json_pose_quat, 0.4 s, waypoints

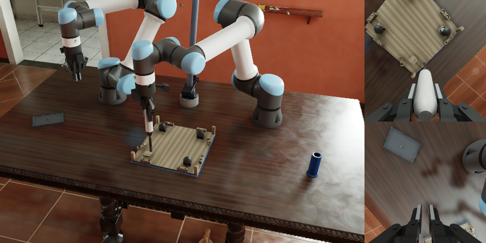R 338 -450 276, 0 0 -100, -87 50 0, 11. L 540 -41 258, -1 3 -100, 75 66 1, 29. Camera 1724 400 1075, -80 -20 -56, -25 97 1
{"right": {"position": [0.338, -0.450, 0.276], "rotation": [0.001, -0.500, 0.866, -0.002], "gripper": 0.011}, "left": {"position": [0.540, -0.041, 0.258], "rotation": [0.010, -0.413, -0.911, -0.010], "gripper": 0.029}}

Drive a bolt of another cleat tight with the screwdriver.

{"right": {"rotation": [0.001, -0.500, 0.866, 0.001]}, "left": {"position": [0.550, -0.057, 0.230], "rotation": [0.005, -0.411, -0.912, -0.006], "gripper": 0.020}}
